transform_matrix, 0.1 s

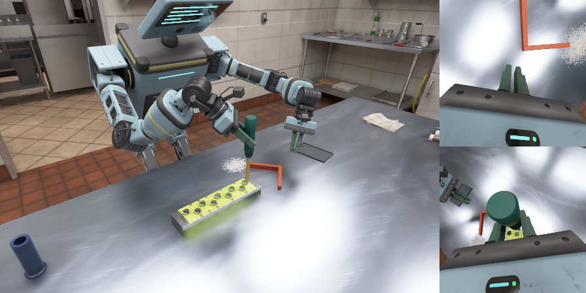R 687 -44 238, 47 56 -69, 77 -64 0, 29. L 626 253 77, 10 -33 -94, -91 -41 4, 8. Base. Camera 1175 -518 601, -70 52 -49, 60 80 0
right matrix: 0.440 0.767 0.468 0.687 0.526 -0.642 0.558 -0.044 0.728 0.001 -0.686 0.238; gripper: 0.029
left matrix: 0.399 -0.911 0.104 0.626 -0.850 -0.410 -0.331 0.253 0.344 0.044 -0.938 0.077; gripper: 0.008
base: 0.000 0.000 0.000

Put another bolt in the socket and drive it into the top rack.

right matrix: 0.439 0.767 0.468 0.686 0.525 -0.642 0.558 -0.044 0.729 0.001 -0.685 0.239; gripper: 0.000
left matrix: 0.433 -0.901 0.034 0.623 -0.889 -0.433 -0.148 0.303 0.148 0.034 -0.988 0.071; gripper: 0.009
